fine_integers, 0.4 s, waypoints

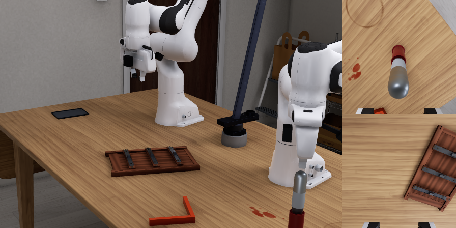R 340 -175 280, 0 0 -100, 0 100 0, 40. L 371 675 256, 0 1 -100, 71 71 1, 52. Camera 1359 1529 774, -54 -78 -31, -83 56 2
33971,-17471,27968,-42,-31375,17,4000,37124,67543,25608,-12056,-28990,-143,5214

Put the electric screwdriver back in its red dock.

33933,-17468,27943,-74,-31391,64,3935,37014,67376,31008,-12016,-28915,-52,5214
